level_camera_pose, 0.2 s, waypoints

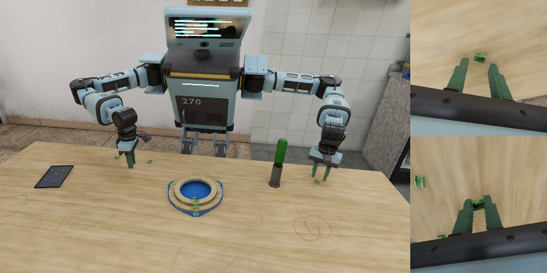R -291 589 848, 1 100 0, -2 0 -100, 19. L 494 621 829, 0 100 -1, -80 0 60, 34. Base. Camera 656, 1 47 88, 100 -2 0
R427647462501600500498500400019 L623655457500600499420500560034 B500500500

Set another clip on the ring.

R437643460501600500504500400000
